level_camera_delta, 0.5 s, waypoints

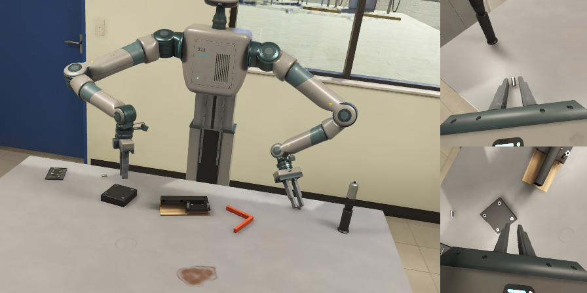R -307 873 1688, 0 100 0, 41 0 -91, 21. L 450 1002 1793, 35 70 -62, -87 0 -49, 28. Camera 1020, 4 39 92, 99 -10 0

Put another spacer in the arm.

R500500500 L500494500500500501472
